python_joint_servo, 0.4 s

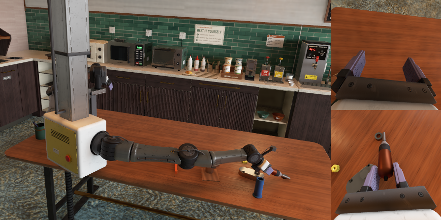R joints 82 60 -56 21 -105 48 -16, 585 -850 102, 65 -37 -67, -50 -87 0, 36. L joints 108 59 -72 101 76 -101 51, 546 383 319, 55 15 -82, 26 -97 0, 94. Torso joints 116. Base. Camera -826 -1171 867, 77 55 -33, 60 -80 6
right.servo_j([1.430, 1.051, -0.980, 0.359, -1.824, 0.842, -0.286])
right.gripper.move(0.036)
left.servo_j([1.881, 1.038, -1.258, 1.765, 1.330, -1.757, 0.897])
left.gripper.move(0.094)
torso.move(0.116)
base.move(0.000, 0.000, 0.000)

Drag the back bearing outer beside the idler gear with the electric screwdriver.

right.servo_j([1.440, 1.034, -0.960, 0.342, -1.787, 0.870, -0.376])
right.gripper.move(0.000)
left.servo_j([1.881, 1.037, -1.258, 1.764, 1.330, -1.756, 0.897])
